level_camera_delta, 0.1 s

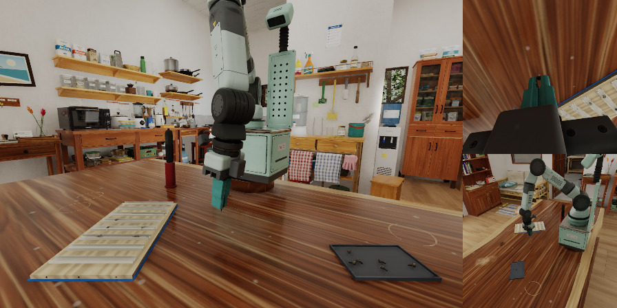R -28 193 474, -14 99 9, -56 0 -83, 5. Camera 270, 0 16 99, 100 -1 0

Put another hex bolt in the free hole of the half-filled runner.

R460503508495525495499
